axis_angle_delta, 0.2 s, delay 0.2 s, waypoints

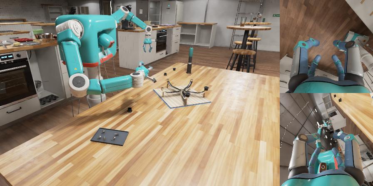R 402 -82 187, 0 100 0, -93 0 -38, 50, tips 0 -31 123, 32 0 123, 0 32 123, -32 0 124. L 271 694 153, -1 0 -100, 87 -49 0, 50, tips 0 31 123, 32 0 123, 0 -32 123, -31 0 123. Base. Camera 623 -1159 512, -21 89 -41, 97 23 0

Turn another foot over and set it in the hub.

right position: 0.0 -0.1 0.0; rotation: -0.17 0.17 0.97 0.4; gripper: 5.0; thumb: 0.0 0.0 0.0; index: 0.0 0.0 0.0; middle: 0.0 0.1 0.0; ring: 0.0 0.0 0.0
left position: 5.8 -8.0 -0.5; rotation: -0.91 -0.15 -0.38 0.2; gripper: 5.0; thumb: 0.0 0.0 0.0; index: 0.0 0.0 0.0; middle: 0.0 0.0 0.0; ring: 0.0 0.0 0.0
base: -0.1 0.0 0.0
